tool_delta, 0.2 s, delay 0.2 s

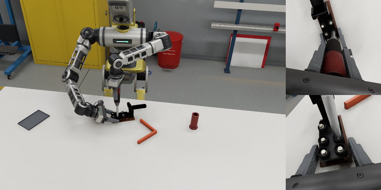R -133 1039 1205, 86 46 21, 24 0 -97, 58. L -119 876 1195, -1 100 -1, -28 -1 -96, 33. Base. Camera 1055, 1 59 81, 100 -2 0

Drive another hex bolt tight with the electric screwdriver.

R498500500500499500487 L499500505501501500477 B500500500
